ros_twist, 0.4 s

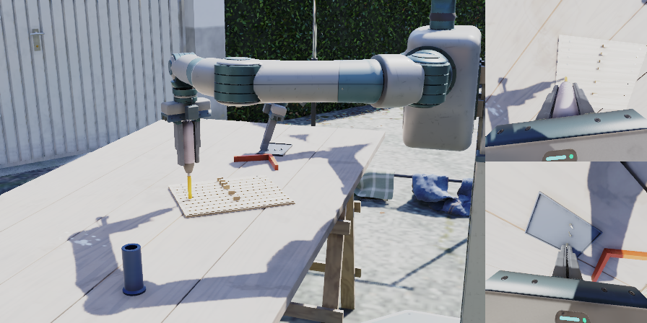R 654 -334 18, 28 14 -95, -43 90 0, 2. L 687 219 127, 0 0 -100, -62 -79 0, 35. Base. Camera -41 1696 618, 34 -89 -29, -94 -35 -2

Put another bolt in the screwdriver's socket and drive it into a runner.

right_twist: {linear: {x: 0.000, y: -0.001, z: 0.010}, angular: {x: 0.00, y: 0.00, z: 0.00}}
right_gripper: {position: 0.000}
left_twist: {linear: {x: 0.001, y: 0.002, z: -0.003}, angular: {x: 0.00, y: 0.00, z: 0.00}}
left_gripper: {position: 0.000}
cmd_vel: {linear: {x: 0.000, y: 0.000}, angular: {z: 0.000}}
